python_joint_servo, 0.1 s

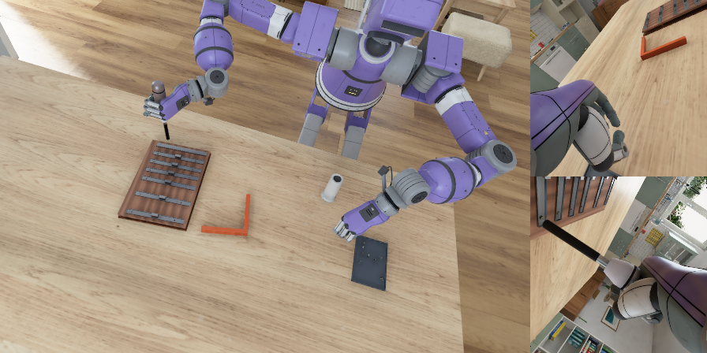R joints 72 104 -59 125 -1 -72 20, 439 -597 195, 8 -99 -11, 99 9 -10, 0, tips 36 64 102, 20 36 70, 5 36 69, -9 32 64. L joints 110 41 -78 100 72 -54 10, 578 54 72, 3 -4 -100, -66 75 -5, 1, tips 17 -35 107, 18 -59 108, 6 -43 74, -10 -40 66. Torso joints 300. Base. Camera 1077 -156 902, -59 -5 -81, -26 96 13
right.servo_j([1.263, 1.807, -1.028, 2.183, -0.018, -1.250, 0.356])
right.gripper.move(0.000)
right.move_thumb(0.036, 0.064, 0.102)
right.move_index(0.020, 0.036, 0.070)
right.move_middle(0.005, 0.036, 0.069)
right.move_ring(-0.009, 0.032, 0.064)
left.servo_j([1.911, 0.720, -1.359, 1.747, 1.265, -0.949, 0.181])
left.gripper.move(0.001)
left.move_thumb(0.017, -0.035, 0.107)
left.move_index(0.018, -0.059, 0.108)
left.move_middle(0.006, -0.043, 0.074)
left.move_ring(-0.010, -0.040, 0.066)
torso.move(0.300)
base.move(0.000, 0.000, 0.000)

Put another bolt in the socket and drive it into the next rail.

right.servo_j([1.266, 1.811, -1.024, 2.186, -0.007, -1.247, 0.354])
right.move_thumb(0.035, 0.066, 0.101)
right.move_index(0.022, 0.045, 0.057)
right.move_middle(0.006, 0.043, 0.057)
right.move_ring(-0.010, 0.042, 0.055)
left.servo_j([1.912, 0.745, -1.390, 1.848, 1.027, -1.012, 0.575])
left.move_thumb(0.018, -0.036, 0.107)
